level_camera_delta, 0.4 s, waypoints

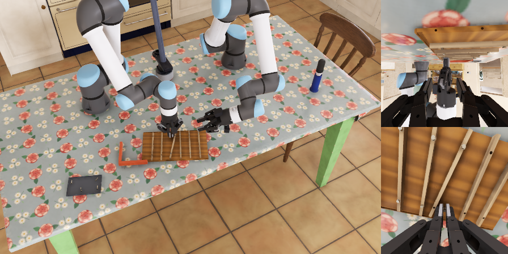R -114 1348 1213, 0 100 -1, -96 0 -29, 5. L 34 1298 1221, -93 37 0, 0 -1 -100, 48. Camera 2151, -1 73 68, 100 1 0

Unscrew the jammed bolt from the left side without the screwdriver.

R502505500500500500496 L500500500500500500500
